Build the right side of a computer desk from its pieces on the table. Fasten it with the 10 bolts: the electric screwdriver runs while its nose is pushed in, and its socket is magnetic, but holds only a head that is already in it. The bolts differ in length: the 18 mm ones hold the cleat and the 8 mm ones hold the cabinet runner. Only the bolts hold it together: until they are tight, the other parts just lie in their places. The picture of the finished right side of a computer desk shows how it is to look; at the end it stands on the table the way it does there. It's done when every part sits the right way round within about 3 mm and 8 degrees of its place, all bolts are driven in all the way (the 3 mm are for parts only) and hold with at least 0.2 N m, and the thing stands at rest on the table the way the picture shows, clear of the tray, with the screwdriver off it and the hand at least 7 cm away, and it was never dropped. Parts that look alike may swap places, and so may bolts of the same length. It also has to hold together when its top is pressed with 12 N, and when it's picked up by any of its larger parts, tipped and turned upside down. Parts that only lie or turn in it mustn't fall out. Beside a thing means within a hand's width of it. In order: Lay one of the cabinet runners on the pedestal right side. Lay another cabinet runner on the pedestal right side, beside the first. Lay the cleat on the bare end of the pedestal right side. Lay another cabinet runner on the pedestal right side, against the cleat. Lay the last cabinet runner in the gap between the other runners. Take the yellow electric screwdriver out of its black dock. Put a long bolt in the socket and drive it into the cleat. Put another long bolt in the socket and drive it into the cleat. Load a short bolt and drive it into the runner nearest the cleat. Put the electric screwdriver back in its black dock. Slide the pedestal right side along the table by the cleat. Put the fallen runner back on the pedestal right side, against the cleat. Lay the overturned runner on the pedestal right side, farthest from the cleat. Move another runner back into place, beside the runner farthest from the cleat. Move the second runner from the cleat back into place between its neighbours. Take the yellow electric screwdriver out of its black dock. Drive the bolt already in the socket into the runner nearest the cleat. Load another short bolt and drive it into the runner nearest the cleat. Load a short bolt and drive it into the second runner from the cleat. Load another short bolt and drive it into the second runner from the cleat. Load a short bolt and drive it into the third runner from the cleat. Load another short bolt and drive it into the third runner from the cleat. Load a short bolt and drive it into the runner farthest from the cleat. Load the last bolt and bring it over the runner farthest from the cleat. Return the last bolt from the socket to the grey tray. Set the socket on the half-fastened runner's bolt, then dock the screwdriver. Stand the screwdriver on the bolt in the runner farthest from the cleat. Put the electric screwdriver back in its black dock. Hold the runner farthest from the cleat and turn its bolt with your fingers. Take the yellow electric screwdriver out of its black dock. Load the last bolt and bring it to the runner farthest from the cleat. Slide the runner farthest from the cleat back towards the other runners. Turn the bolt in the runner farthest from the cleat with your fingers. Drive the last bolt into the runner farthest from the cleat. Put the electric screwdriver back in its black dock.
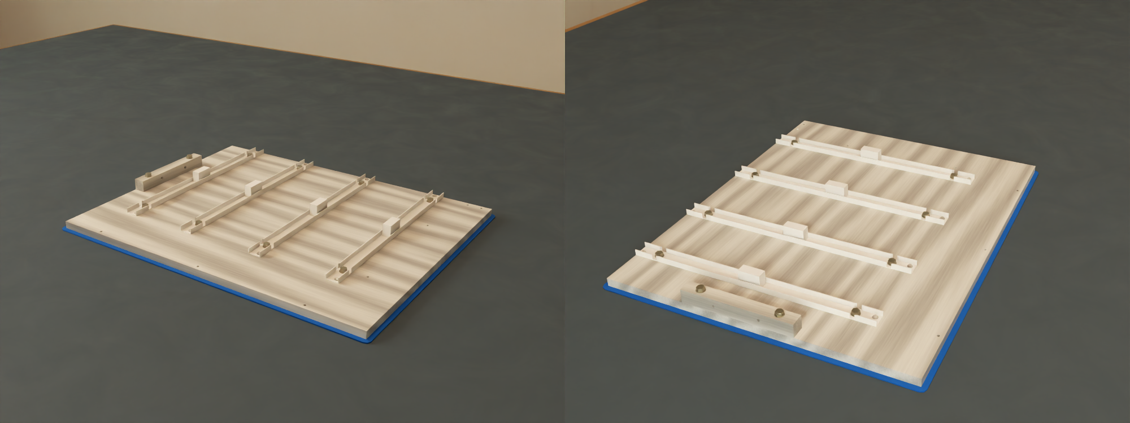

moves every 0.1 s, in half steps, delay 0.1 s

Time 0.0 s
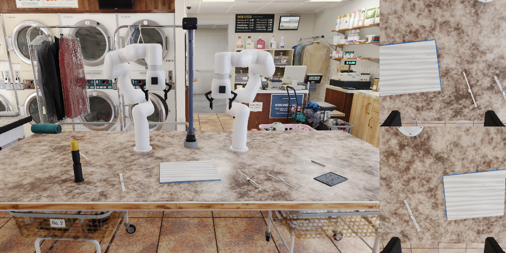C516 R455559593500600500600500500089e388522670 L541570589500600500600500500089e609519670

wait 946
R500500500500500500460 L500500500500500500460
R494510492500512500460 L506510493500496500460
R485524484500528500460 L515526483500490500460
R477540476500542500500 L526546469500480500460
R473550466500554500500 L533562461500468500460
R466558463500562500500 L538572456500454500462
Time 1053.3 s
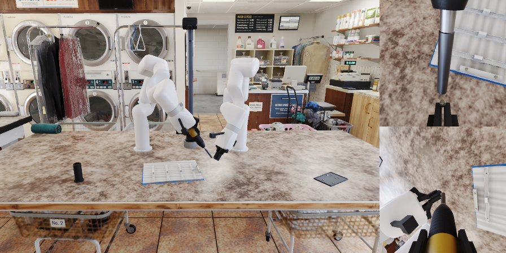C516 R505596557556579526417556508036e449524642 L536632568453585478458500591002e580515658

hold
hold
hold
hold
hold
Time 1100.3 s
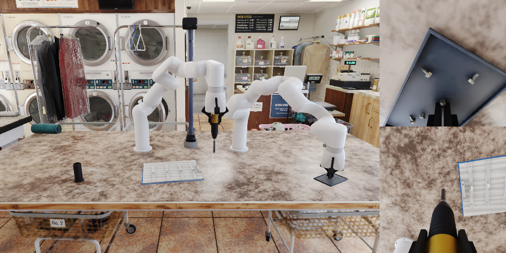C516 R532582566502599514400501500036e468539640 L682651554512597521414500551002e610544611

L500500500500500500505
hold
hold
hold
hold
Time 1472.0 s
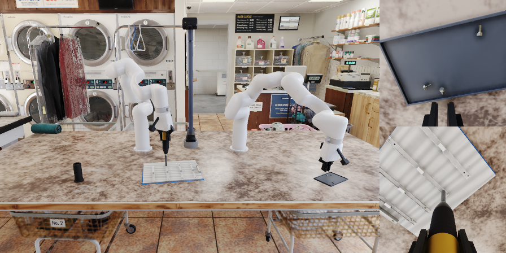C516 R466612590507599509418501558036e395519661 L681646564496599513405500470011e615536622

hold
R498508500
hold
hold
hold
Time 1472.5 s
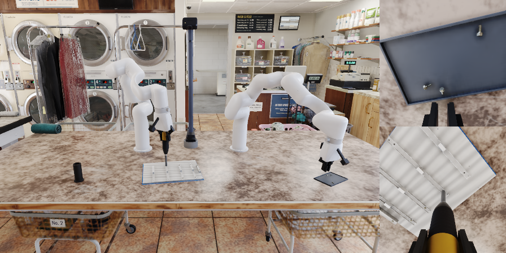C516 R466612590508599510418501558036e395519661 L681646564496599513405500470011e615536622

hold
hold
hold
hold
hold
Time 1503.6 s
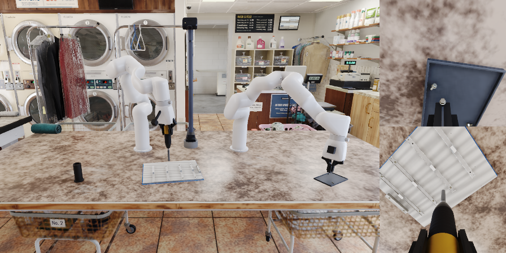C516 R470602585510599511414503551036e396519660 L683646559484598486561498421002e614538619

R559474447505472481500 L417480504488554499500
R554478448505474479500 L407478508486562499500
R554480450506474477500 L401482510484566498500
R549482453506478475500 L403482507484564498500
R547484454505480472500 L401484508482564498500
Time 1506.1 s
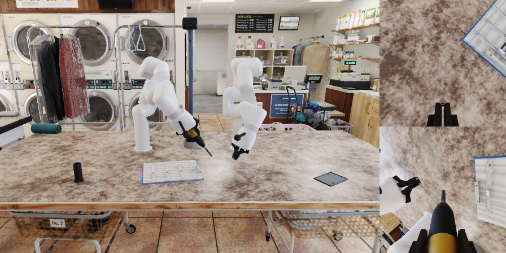C516 R505596557555575537418556509036e451528636 L556632569451584476433481571002e582515663

L416504506471546493500
L415500501473542493500
L433500495481528495500
L451500492490514498500
L472500489
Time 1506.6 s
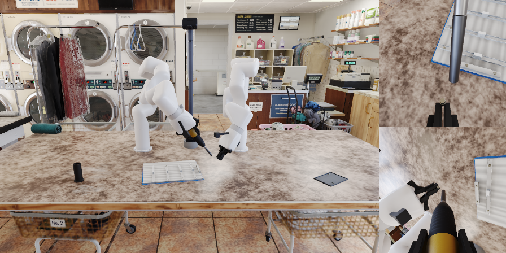C516 R505596557555575537418556509036e451528636 L538632569448582476458500591002e581515659

L489500493
L496498499500500502500
hold
hold
hold
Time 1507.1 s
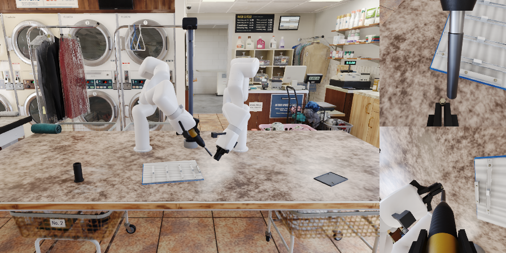C516 R505596557555575537418556509036e451528636 L536632568447581475458500591002e580515657

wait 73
R503500497
R504502491
R507504489
R506504491
R507506498
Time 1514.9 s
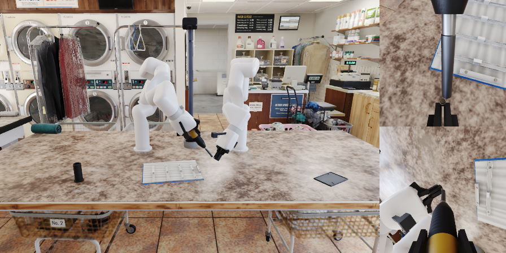C516 R506596555555575537418556509036e452529634 L536632568447581475458500591002e580515657

R504506501500500498500
R504502501
R504502501
R504500501
R504498501
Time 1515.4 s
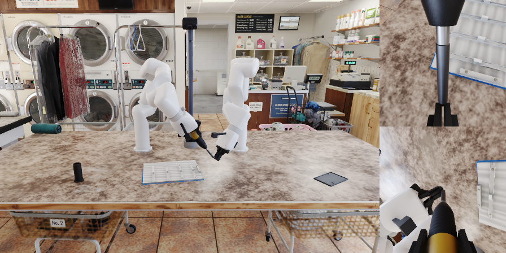C516 R508598555556574537418557509036e453530634 L536632568447581475458500591002e580515657

R506496501
R508496502
R505498503506510501500
R505500503515522506500
R503502503521528507500
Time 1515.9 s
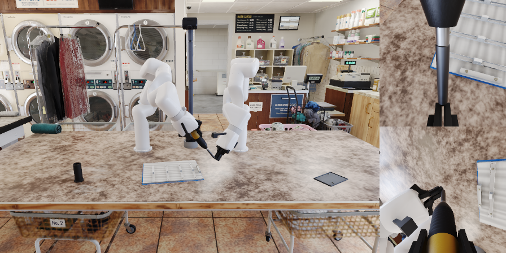C516 R508598555555575537418555512036e453530634 L536632568447581475458500591002e580515657

R504500501523530508500e507502504 L498498500
R501500502521530507500
R503500503521530507500
R502500500521530507500
R502500500521530507500
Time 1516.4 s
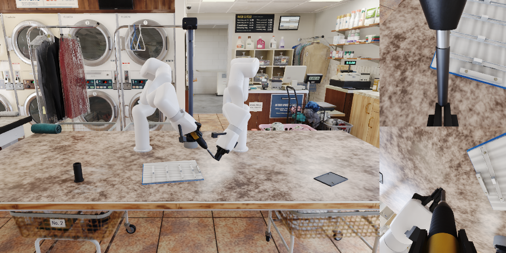C516 R508598555559573535421542544036e453530635 L536632568447581475458500591002e580515657

R503498503521530507500
R503498503521530507500
R502500500521530507500
R502500500521528507500
R502498500521528507500
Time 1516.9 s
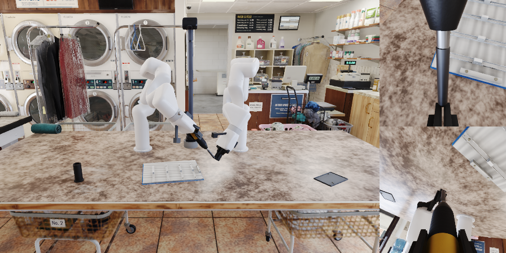C516 R508598555562572532434524572036e453528637 L536632568447581475458500591002e580515657

R501498502523530508500
R502500500523530508500e504498509
R502500500521530507500
R502498500514520503500
hold
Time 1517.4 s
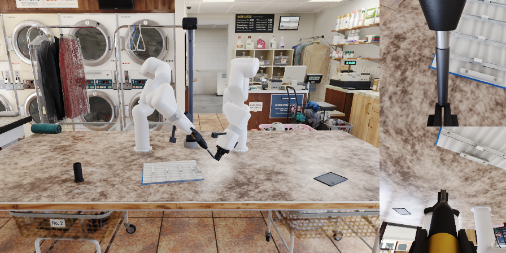C516 R508598555564572529455503589036e453528639 L536632568447581476458500591002e580515657

R500498500
hold
R500498500500500498500
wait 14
L500500500500500500514
L498502500500500500508
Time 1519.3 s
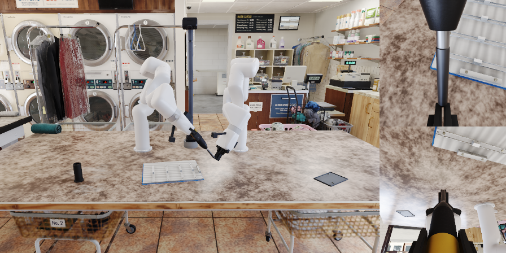C516 R508598555564571528459501591036e453527639 L536632568447581475458500591002e580515657

hold
hold
hold
hold
hold
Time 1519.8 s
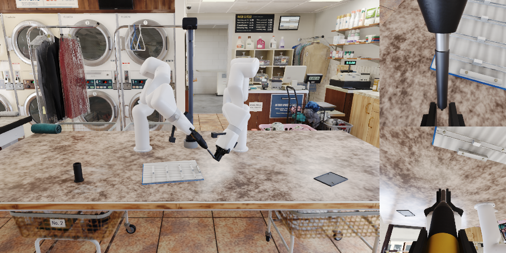C516 R508598555565571528459501591036e453527639 L536632568447581475458500591014e580515657

hold
hold
hold
hold
hold
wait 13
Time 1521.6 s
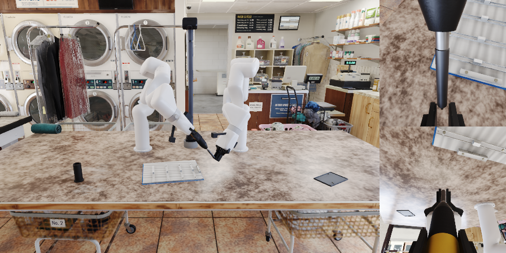C516 R508598555565571528459501591036e453527639 L536632568447581475458500591014e580515657

hold
hold
hold
hold
hold
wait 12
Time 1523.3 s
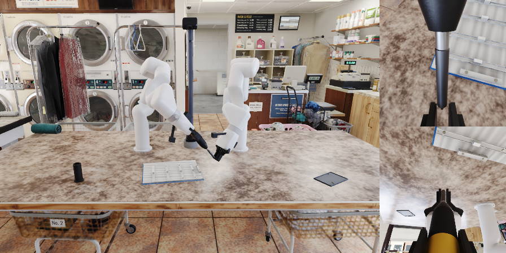C516 R508598555565571528459501591036e453527639 L536632568447581475458500591014e580515657

R494492499500498500500 L509502504
R485482494498498501500 L526506513
R476482490495496505500 L548506516504496501503
R469490492489492510500 L563498514508488500503
R464500497484488513500 L578490509518476502497
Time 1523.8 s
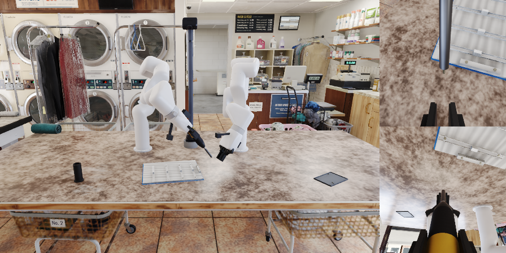C516 R504595554561574528456502590036e452527639 L543633571448582476455498589014e581515659

R458500494482484516500 L586484501526464504500
R451504492481482520500e503496513 L598482496532454504500
R450504494480480522500 L600482494534452504500
R450506494480480522500 L605484493534450504500
R451508492482480522500 L603486493534448503500
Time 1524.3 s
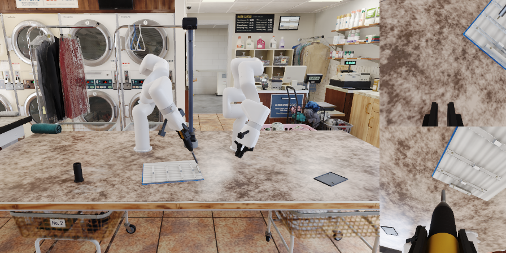C516 R491597552541589521440509579036e451525644 L571628570454586479423473558011e583515667

R450510494484480523500 L597492493531452502500
R450512494484478523500 L586496493527456501500
R451512492484478521500 L571498497522464502500
R452512494486478521500e509500515 L557498496516472500500
R458514496488480522500 L561500495516470500500
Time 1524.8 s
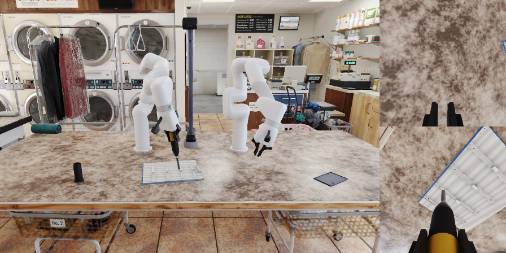C516 R477601550518598512423506564036e451524647 L593627569460590483409463518011e585515662

R468512496492486516500 L571502495520462501500
R478516497495492511500 L588502493523454500500
R490520498 L596506495525450498500
R498518501 L604508495525446498500
R498508500 L608512496525444498500
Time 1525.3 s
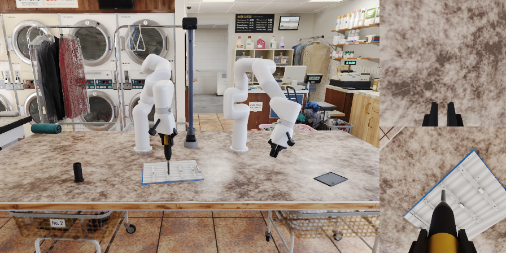C516 R472605550508599509418501558036e453525648 L614628568466593486410464475011e588515655

R499500498500500500500 L605516493525444498500
R502498500 L605520493523444498500
L603522493522444495500
L601522492520444495500
L600524494520444495500
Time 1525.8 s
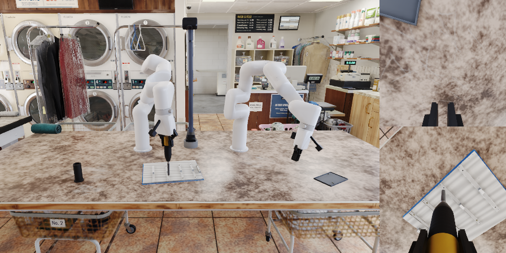C516 R472606549508599509418501558036e453525648 L643633566474596492437477426011e597519642

L600526496518444494500
L595530493516446494500
L596534495516446494500
L592536496514448493500
L578532495512456493500
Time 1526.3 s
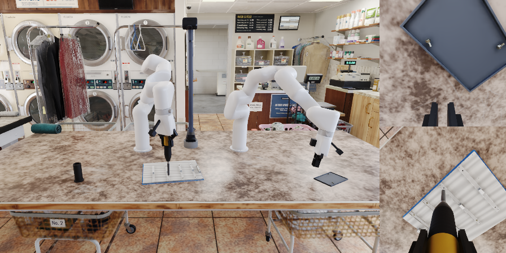C516 R472606549508599509418501558036e453525648 L670641565482598497483493402011e608528628

L559526496510466494500
L544518499505476495500
L525510498501486496500e514512495
L509504496500494498500
L500502500
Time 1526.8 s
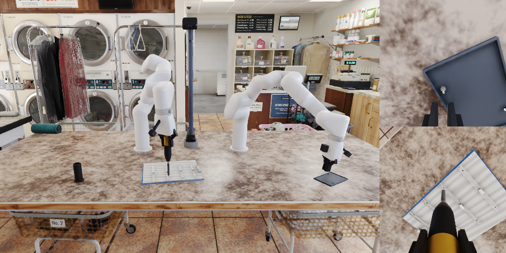C516 R472606549508599509418501558036e453525648 L682646564486599499508500400011e614536621

hold
hold
hold
hold
hold
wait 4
